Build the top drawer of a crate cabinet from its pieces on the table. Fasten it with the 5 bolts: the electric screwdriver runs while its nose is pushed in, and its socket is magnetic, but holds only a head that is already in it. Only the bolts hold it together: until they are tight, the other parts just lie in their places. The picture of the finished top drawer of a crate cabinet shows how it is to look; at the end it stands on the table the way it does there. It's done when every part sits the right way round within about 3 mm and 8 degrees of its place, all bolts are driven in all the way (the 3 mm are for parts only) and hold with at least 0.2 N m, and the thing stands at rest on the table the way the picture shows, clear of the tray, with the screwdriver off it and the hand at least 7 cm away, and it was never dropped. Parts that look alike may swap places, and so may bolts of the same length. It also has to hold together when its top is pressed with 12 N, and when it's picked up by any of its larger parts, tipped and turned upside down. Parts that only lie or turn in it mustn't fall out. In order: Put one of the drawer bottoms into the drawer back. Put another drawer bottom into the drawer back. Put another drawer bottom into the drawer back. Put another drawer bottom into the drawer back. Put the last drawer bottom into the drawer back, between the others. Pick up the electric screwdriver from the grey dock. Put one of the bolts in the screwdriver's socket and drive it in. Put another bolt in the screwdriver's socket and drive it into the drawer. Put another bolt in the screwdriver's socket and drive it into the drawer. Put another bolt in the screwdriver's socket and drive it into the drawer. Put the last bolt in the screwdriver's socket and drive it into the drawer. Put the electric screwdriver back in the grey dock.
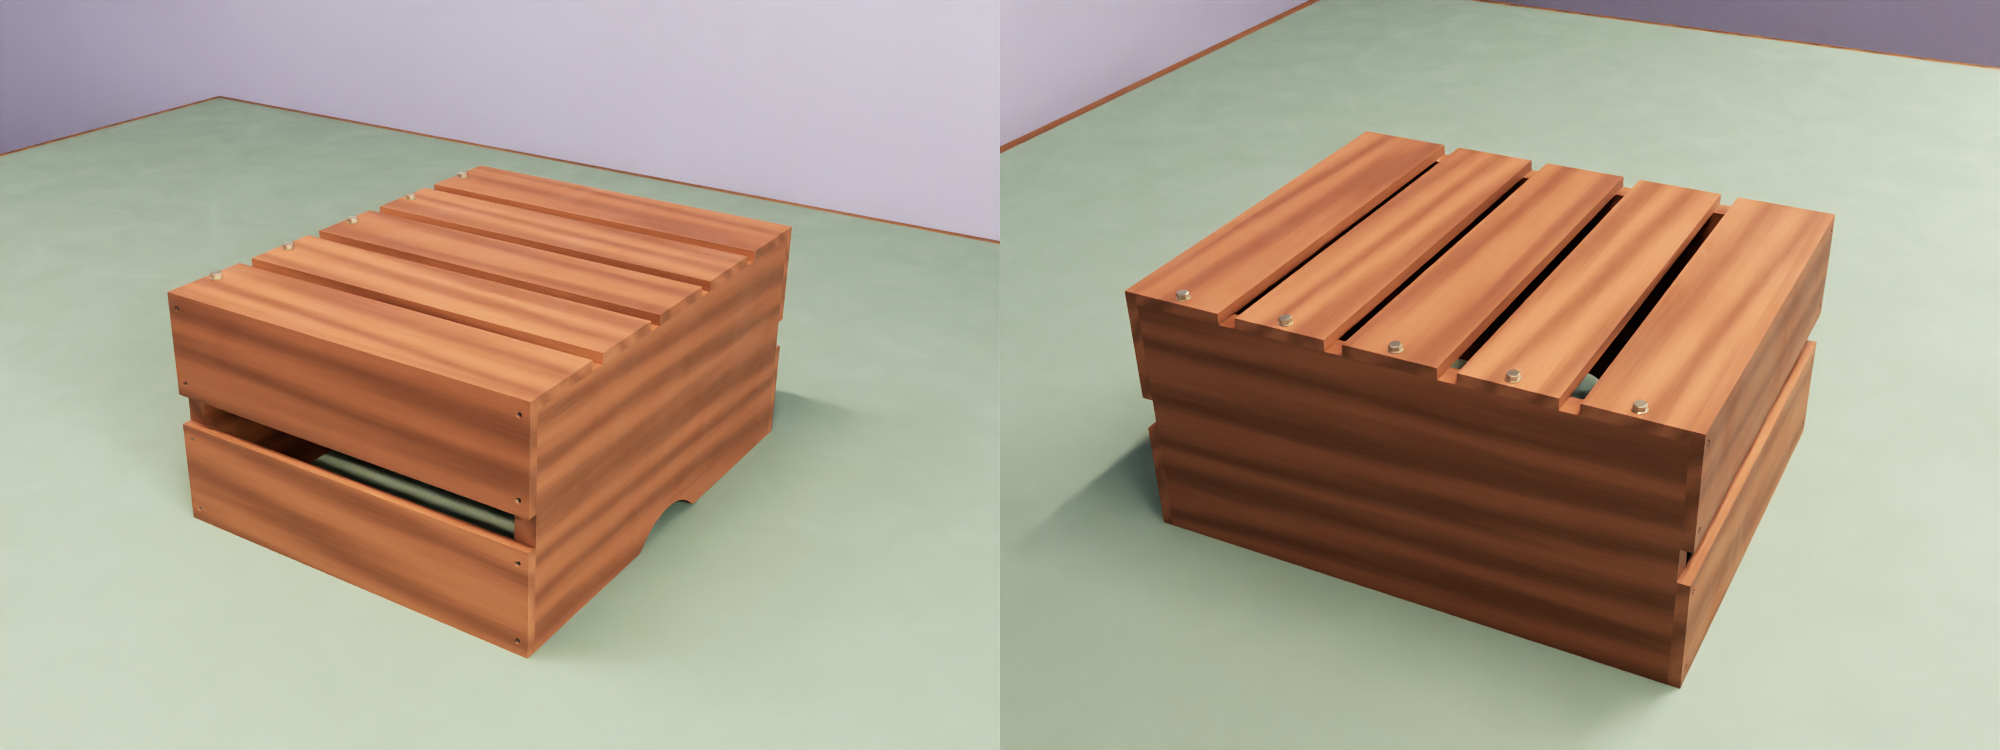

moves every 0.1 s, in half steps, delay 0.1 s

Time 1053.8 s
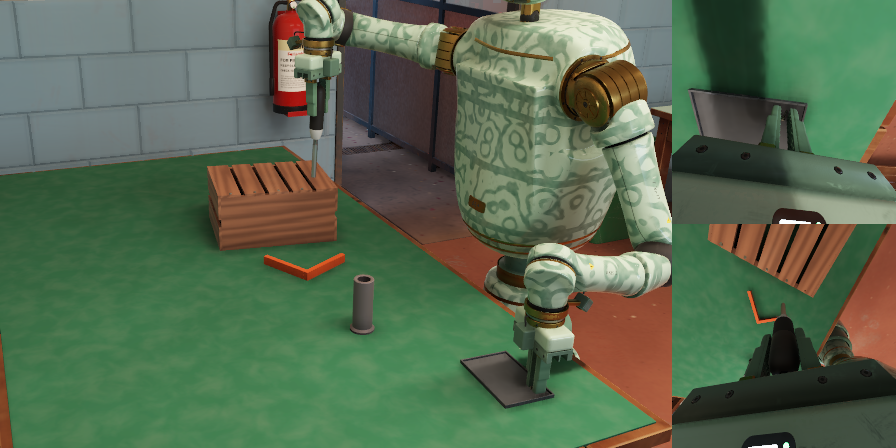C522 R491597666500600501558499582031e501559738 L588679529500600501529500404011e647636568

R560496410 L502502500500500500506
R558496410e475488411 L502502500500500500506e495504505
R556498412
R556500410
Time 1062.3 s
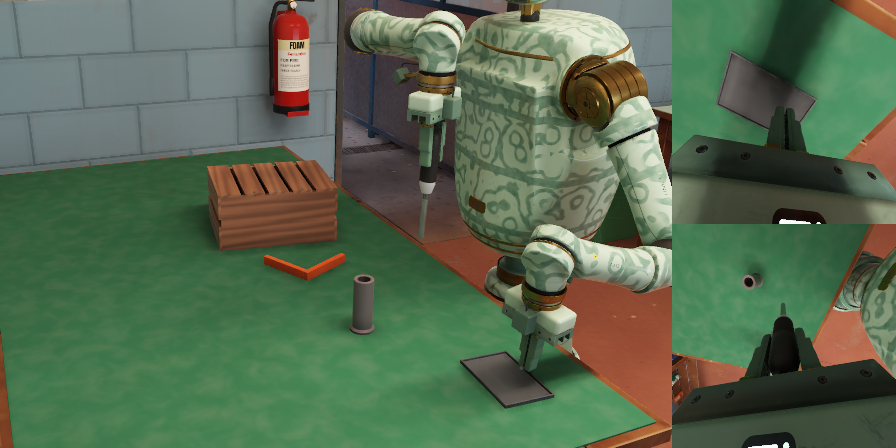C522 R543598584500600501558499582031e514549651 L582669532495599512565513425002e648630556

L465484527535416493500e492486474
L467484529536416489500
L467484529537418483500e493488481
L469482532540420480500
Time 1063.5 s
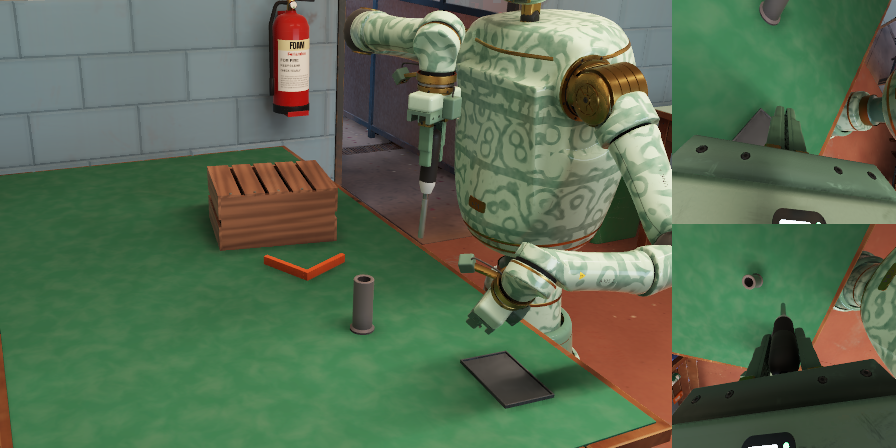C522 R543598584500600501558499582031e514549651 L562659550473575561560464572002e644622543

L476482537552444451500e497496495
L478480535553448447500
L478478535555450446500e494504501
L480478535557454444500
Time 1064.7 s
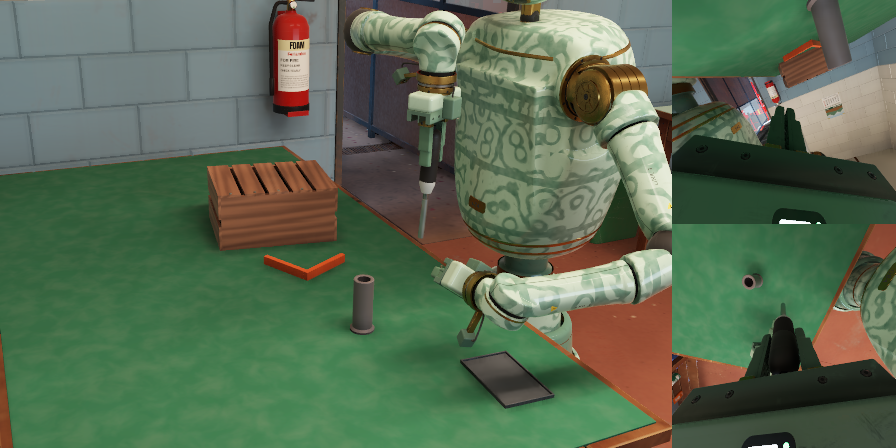C522 R543598584500600501558499582031e514549651 L547646573460518590418449474002e639620539

L482482538546494450500e488526522
L482486540534496463500e489532531
L482490540522498475500
L482494536510498489500
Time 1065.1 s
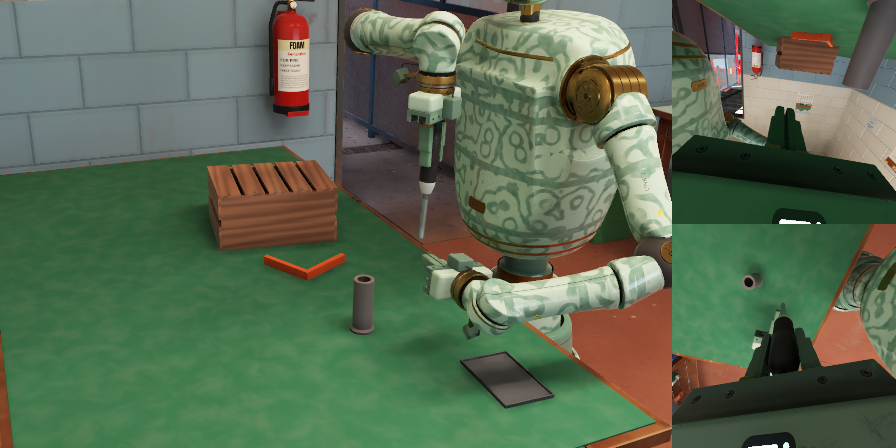C522 R543598584500600501558499582031e514549651 L544643580459503591409490459002e636625543

L485498530
L490500523
L493498517500500500500
L496498510
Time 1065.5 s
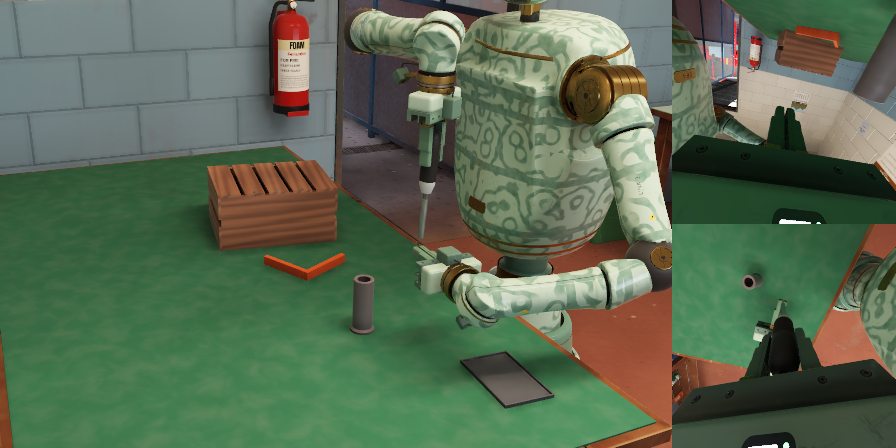C522 R543598584500600501558499582031e514549651 L540642588458500591409500458002e634627545

hold
hold
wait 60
R499500504
R499502506
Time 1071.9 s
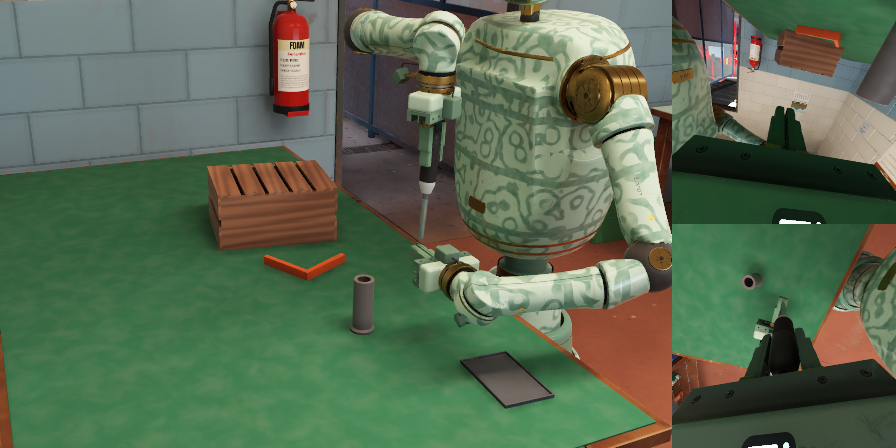C522 R543598584500600501558499582031e514549651 L539642589458500591409500458002e634627546

R497504508
R495506509
R497506508
R499504506
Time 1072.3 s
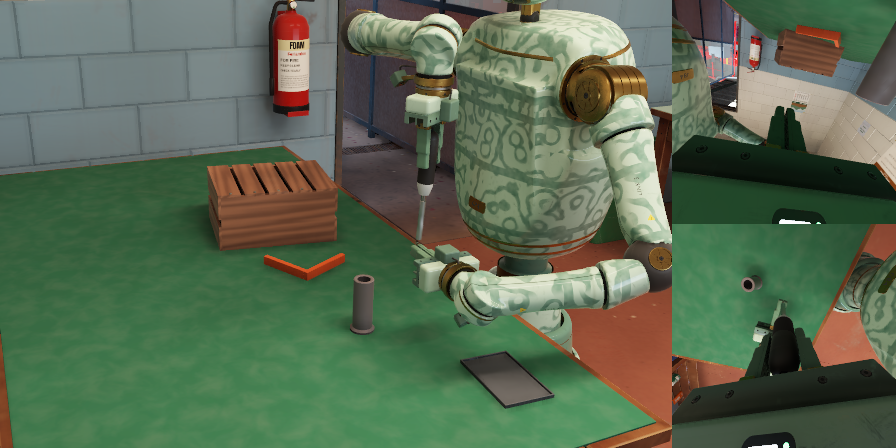C522 R542600586500600500558499582031e513550652 L539642589458500591409500458002e634627546

R499504504
R500504502
R500506500
R502506500
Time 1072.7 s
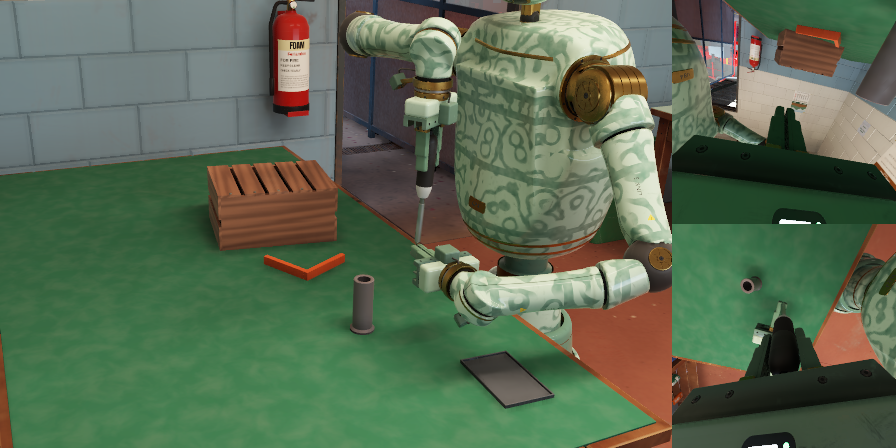C522 R542601586500600500558499582031e512551653 L539642589458500591409500458002e634627546

R502508502
R502510502
R500512502
R502512502
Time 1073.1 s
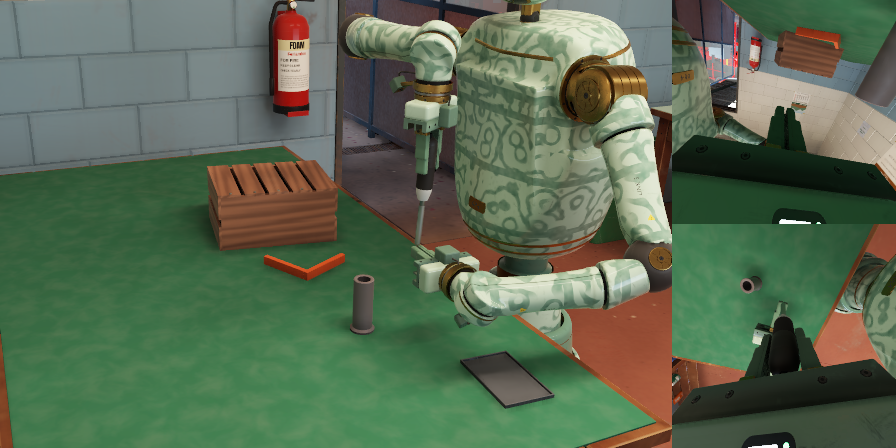C522 R542603586500600500558500582031e512552653 L540643589458500591409500458002e634627546

R502512502 L500494500502500500506
R500512502
hold
R502504502
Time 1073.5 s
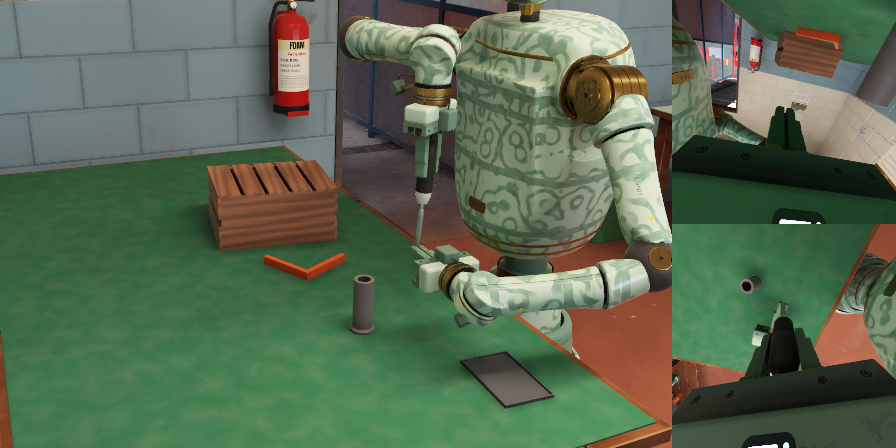C522 R542604586500600500558500582031e512553653 L540643589458500591409500458002e634627545

R502500502
R502496502 L500494500502500500506
R502494500
R502496500
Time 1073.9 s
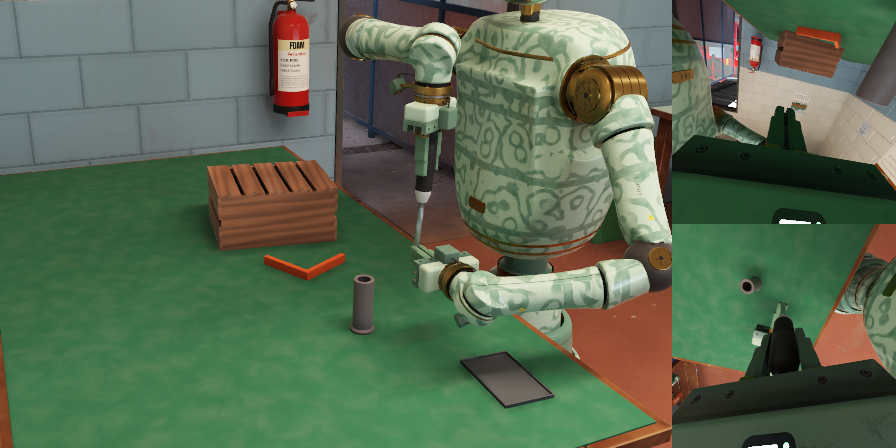C522 R542603586500600500558500582031e512552653 L539642589458500591409500458002e633627545

R502498500
hold
hold
hold
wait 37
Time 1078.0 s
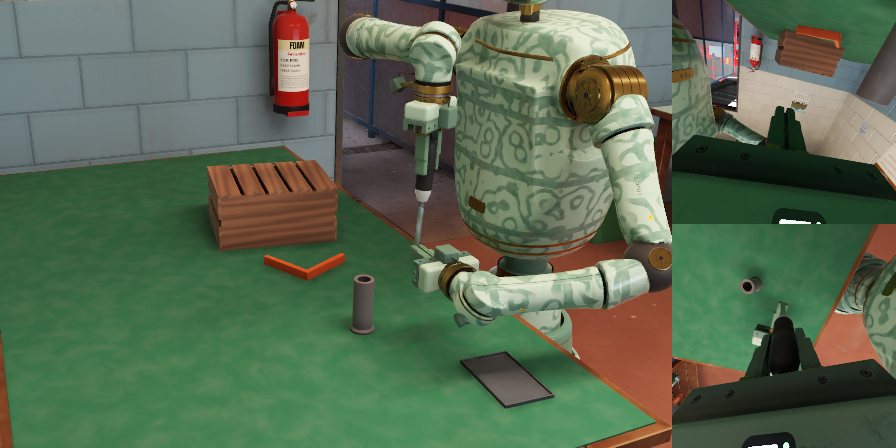C522 R542603586500600500558500582031e512552652 L539642589458500591409501458002e633627545

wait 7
L500498502500498500514
L500500502500498500509
hold
L502500500
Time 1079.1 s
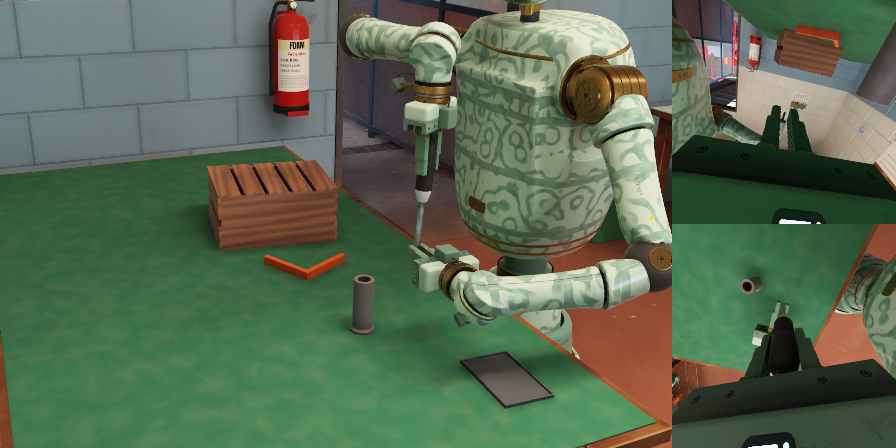C522 R542603586500600500558500582031e512552652 L539642589457500590410501457011e634627546

hold
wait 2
R502494502 L500500498
R502490502 L503500492
R500484500 L508500485
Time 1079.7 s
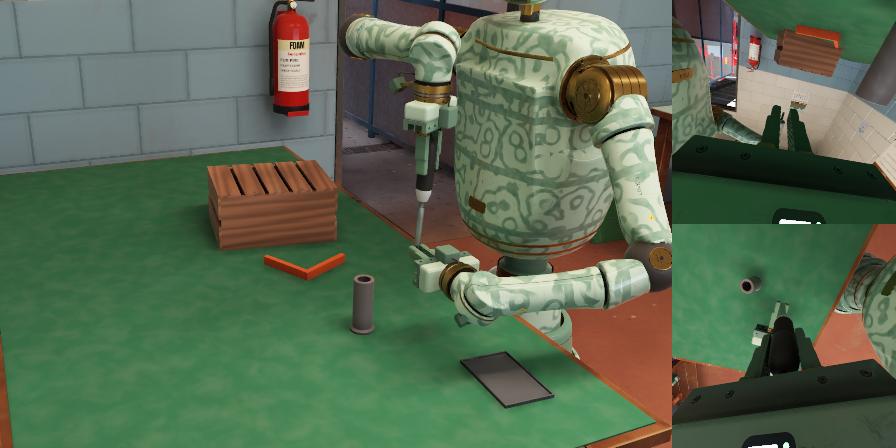C522 R542603586500600501558499582031e512552653 L539642588457500590410501457011e634627546

R500478500 L512500478
R499476508 L515498470494502501500
R493474517 L520496463488502502500
R485476534e479492529 L523492455478502501500
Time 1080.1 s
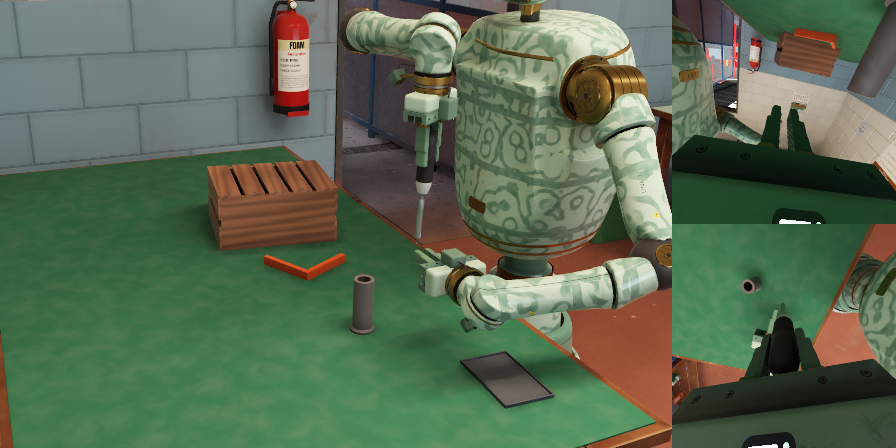C522 R542599587500600500558500582031e512549653 L542642583458502591409499458011e635625543

R478480551 L526486449469502501500
R469488570 L527482443459504504500
R465494586 L529482442451506503500e525436457
R462498591 L532480440449508502500
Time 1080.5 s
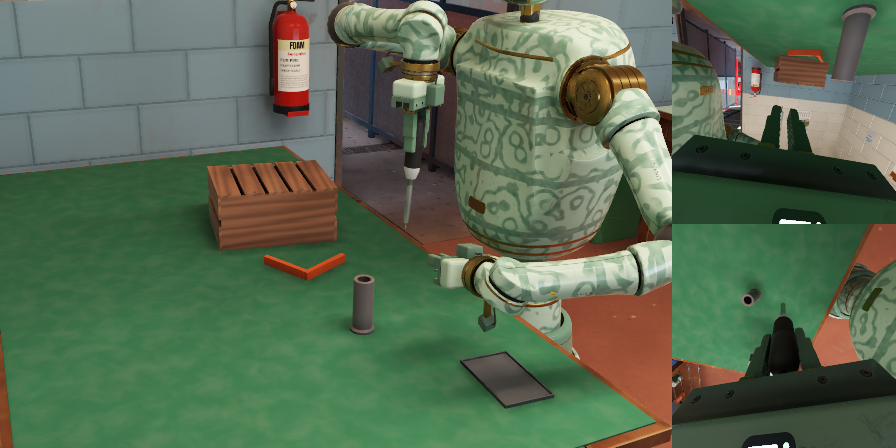C522 R536595599500600500558500582031e506548662 L548639571459524588409487461011e640615535

R460500591 L532478438449510502500
R460500591 L532478436449512502500
R458498591 L530478434447514500500
R457496593e479510598 L530478436450516498500
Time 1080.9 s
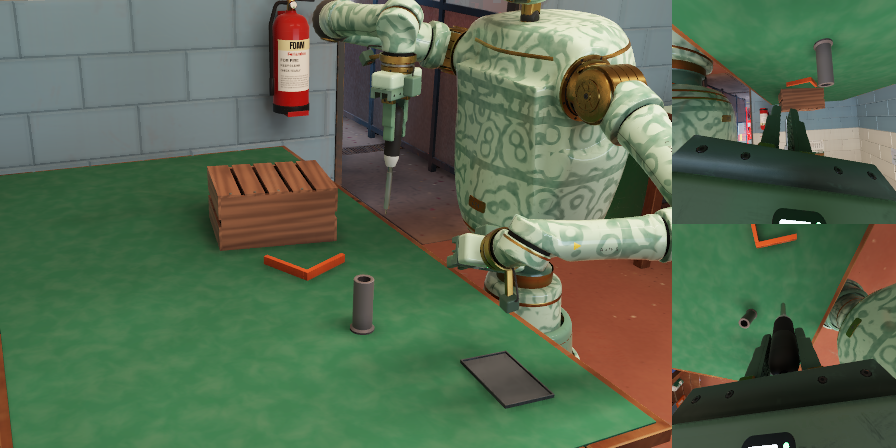C522 R527596618500600500558500582031e497548681 L555635558465555575407474476011e645599526

R457498597 L530476436450518496500
R457500597 L530476434450520496500
R457502597 L530478434450522494500
R457500593 L531474430453522493500
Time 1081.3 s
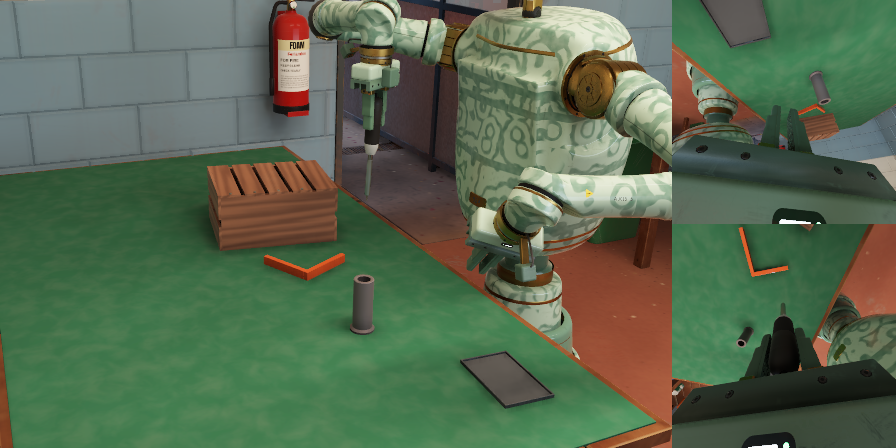C522 R518596638500600500558500582031e494550703 L561630544475581554404471499011e647584522

R459502593 L533474428453522491500e500466490
R461502593 L537472429453524489500
R461500593 L537472429453526487500
R459496593 L535470433457524487500
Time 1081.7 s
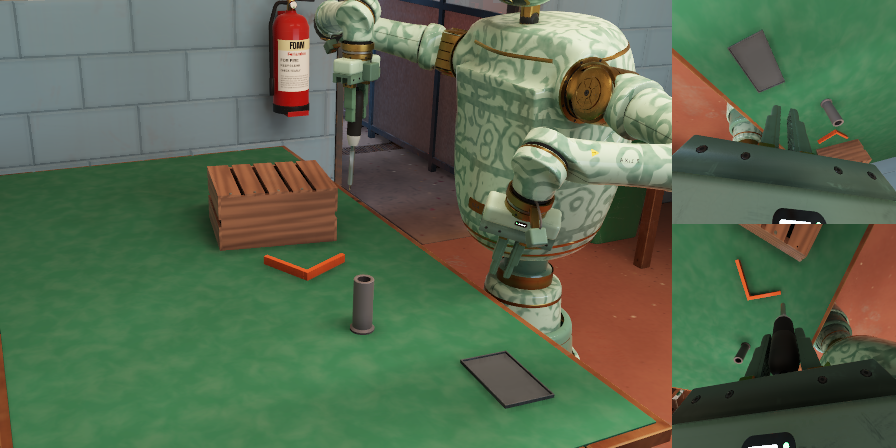C522 R509597657500600500558500582031e496555726 L568624528489596526405482524011e647575520

R459500595 L533476444464520486500
R462504587 L525482455474516488500
R466508574 L515488470481512491500
R475512555 L509494483
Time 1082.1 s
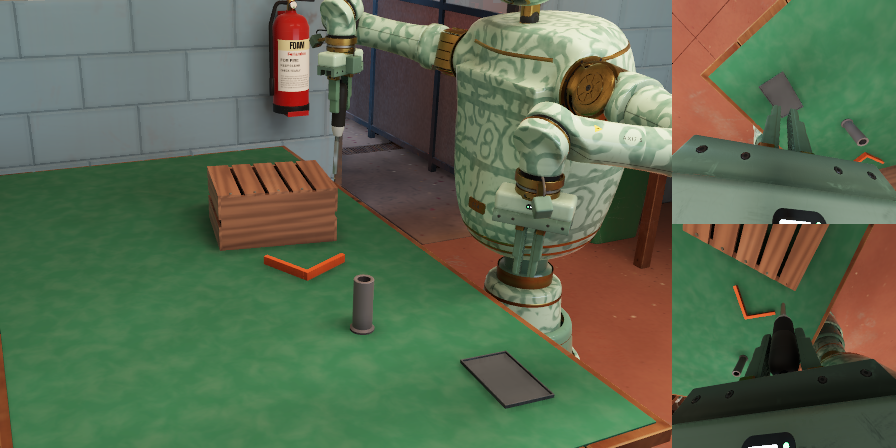C522 R501597676500600500558500582031e505558745 L574620517499600503408498539011e647572519

R484516538 L505498495496502497500
R492518523
R497518508 L500500500
R500514500
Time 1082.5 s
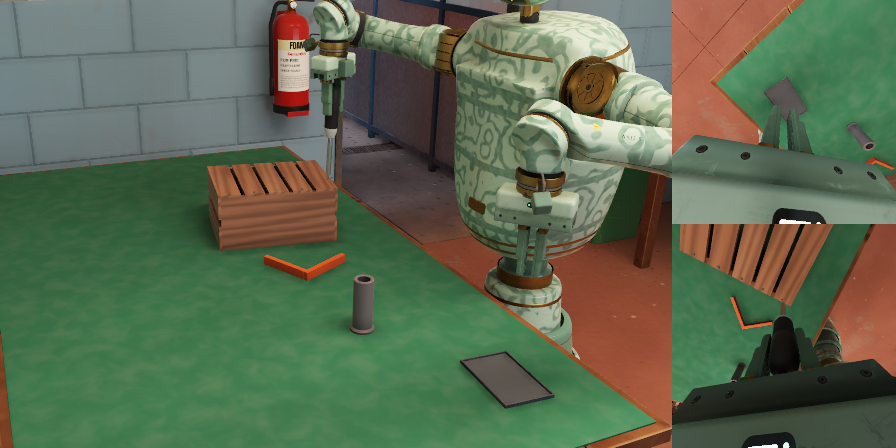C522 R498601683500600500558500582031e510562753 L574619516501600500409501541011e646573519

R502510500
hold
R502500500
hold
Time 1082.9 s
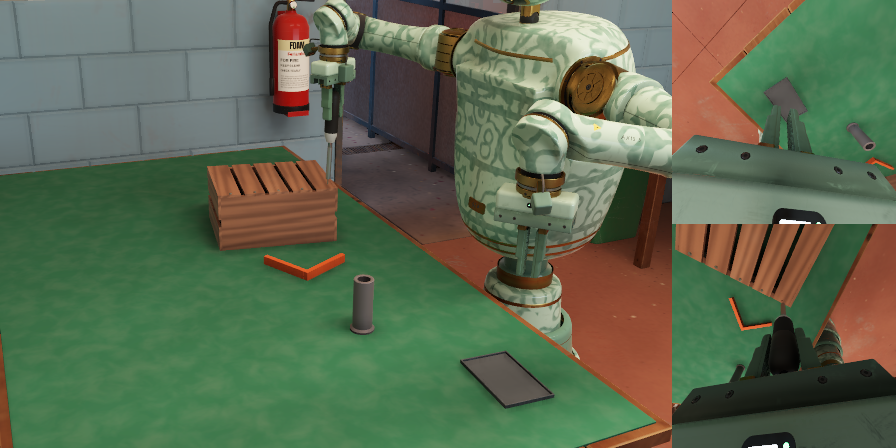C522 R498603683500600500558500582031e510563753 L574619516501600500409501541011e646573519

hold
hold
hold
hold
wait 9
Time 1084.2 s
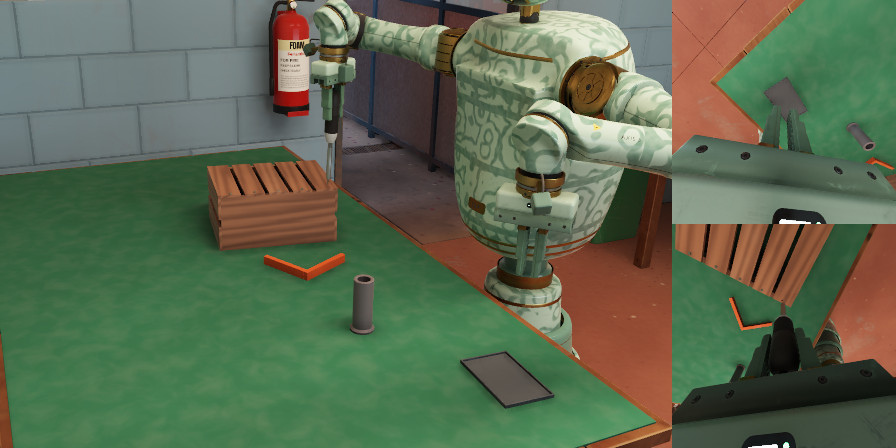C522 R498603682500600500558500582031e510563753 L574619516501600500409501541011e646573519

hold
hold
hold
hold
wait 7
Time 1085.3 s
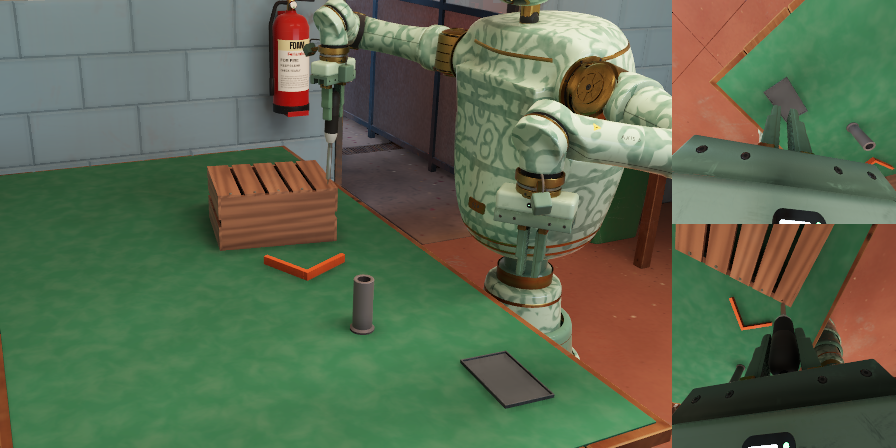C522 R498603682500600500558500582031e510563753 L574619516501600500409501541011e646573519

hold
hold
hold
hold
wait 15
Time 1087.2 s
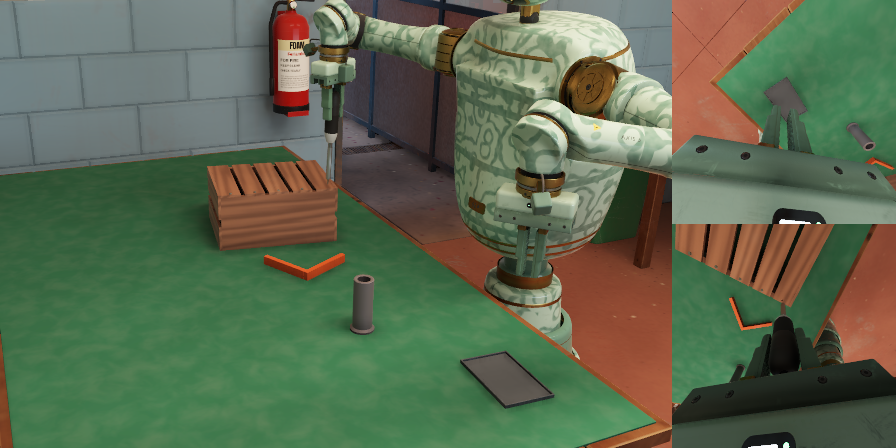C522 R498603682500600500558500582031e510563753 L574619516501600500409501541011e646573519

hold
hold
hold
hold
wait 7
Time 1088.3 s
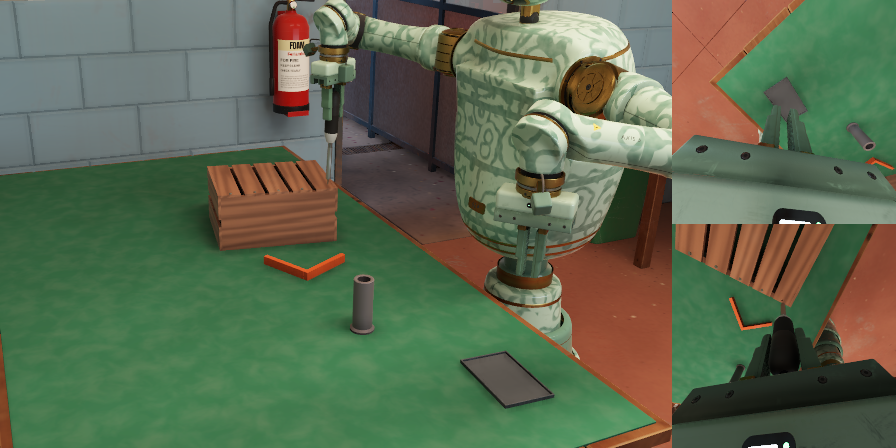C522 R498603682500600500558500582031e510563753 L574619516501600500409501541011e646573519

hold
hold
hold
hold
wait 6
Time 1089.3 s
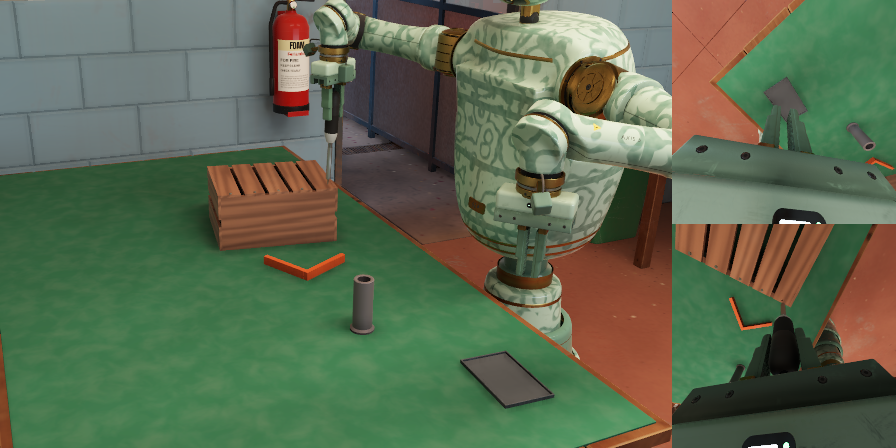C522 R498603682500600500558500582031e510563753 L574619516501600500409501541011e646573519

hold
hold
hold
hold
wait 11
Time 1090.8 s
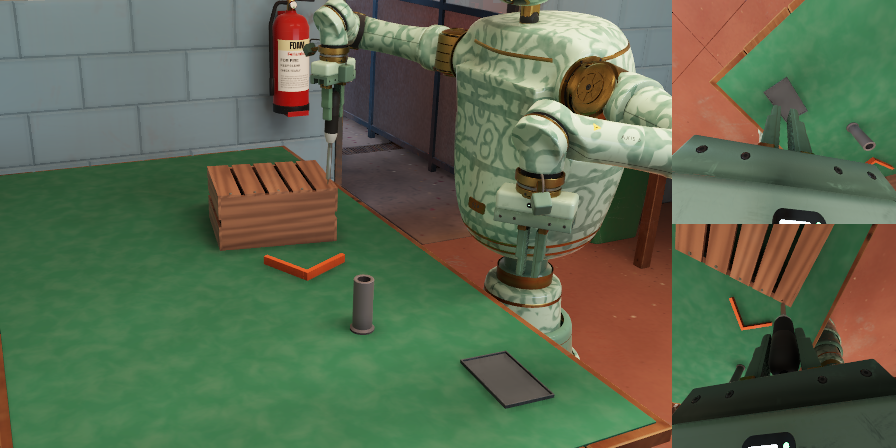C522 R498603682500600500558500582031e510563753 L574619516501600500409501541011e646573519

hold
hold
hold
hold
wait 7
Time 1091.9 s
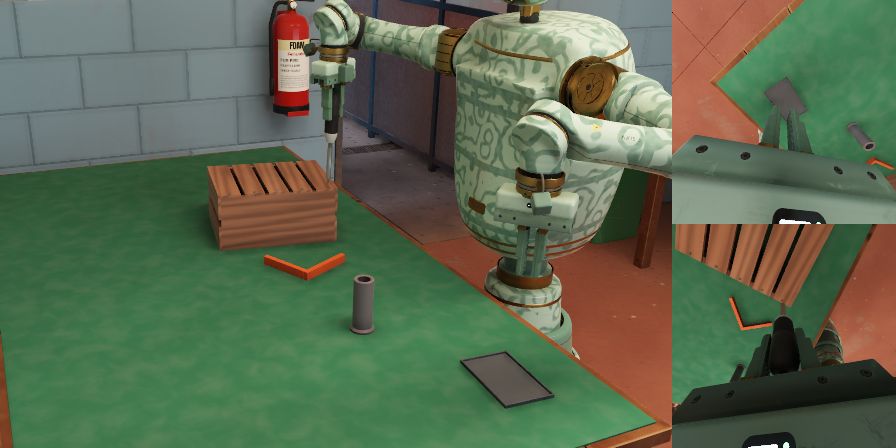C522 R498603682500600500558500582031e510563753 L574619516501600500409501541011e646573519

hold
hold
hold
hold
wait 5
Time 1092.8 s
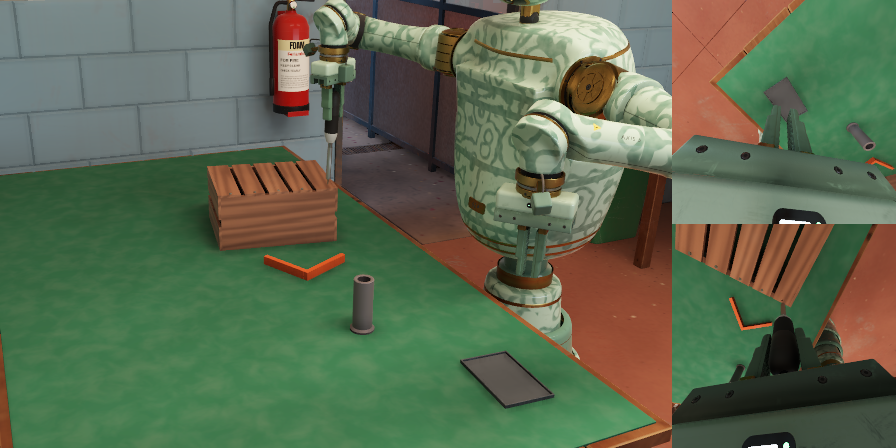C522 R498603682500600500558500582031e510563753 L574619516501600500409501541011e646573519

hold
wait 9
R500498502
R497498504
R495500503
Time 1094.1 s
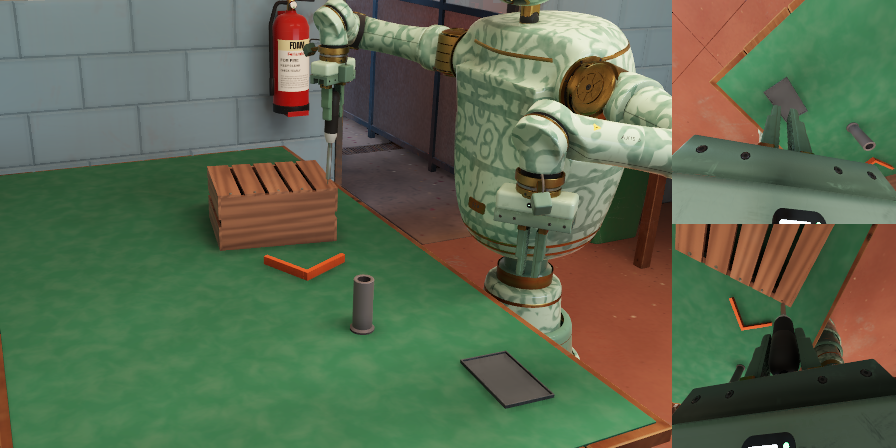C522 R498603683500600500558500582031e510563753 L574619516501600500409501541011e646573519

R493502503
R495502503
R497504504
R500506502
